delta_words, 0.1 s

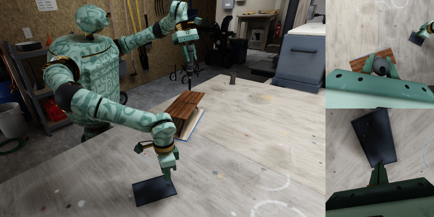R -17 544 482, 3 100 -4, -22 5 97, 2. L 112 228 863, 22 91 -35, -85 0 -53, 31. Base. Camera 601, -3 48 87, 100 6 0

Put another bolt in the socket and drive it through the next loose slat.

R right 7 up 11 away 30 tipnear 4 ccw 17 tipright 2 close 2 L up 1 close 31 B500500500
